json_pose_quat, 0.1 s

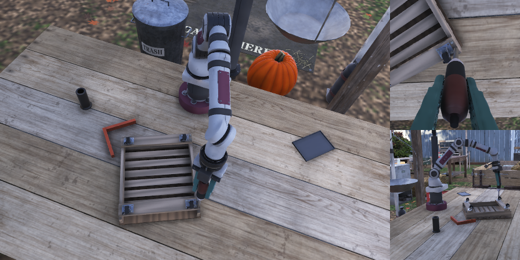R 479 163 197, 19 -3 -98, 15 99 0, 30. Camera 806 200 986, -54 -13 -83, -33 94 7
{"arm": {"position": [0.479, 0.163, 0.197], "rotation": [0.096, 0.077, 0.992, -0.006], "gripper": 0.030}}

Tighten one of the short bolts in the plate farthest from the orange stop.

{"arm": {"position": [0.478, 0.163, 0.194], "rotation": [0.090, 0.077, 0.993, -0.009], "gripper": 0.000}}
